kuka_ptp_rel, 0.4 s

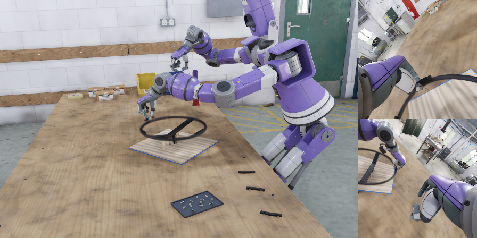R joints 95 59 -34 121 72 -95 32, 494 -226 281, 0 0 -100, 96 29 0, 13, tips 18 27 107, 17 67 108, 6 43 74, -10 40 66. L joints 100 13 -59 61 56 -64 -3, 689 7 112, 6 6 -100, -75 66 0, 0, tips 15 -36 124, 16 -57 126, 7 -44 67, -11 -42 60. Torso joints 363. Base. Camera 745 1621 646, -12 -94 -32, -99 14 -4

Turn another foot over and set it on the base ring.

R: GRIP(13.3)
L: PTP_REL {A1 -0.06, A2 -0.19, A3 0.09, A4 -0.58, A5 0.35, A6 0.09, A7 -0.49}
L: GRIP(0.5)
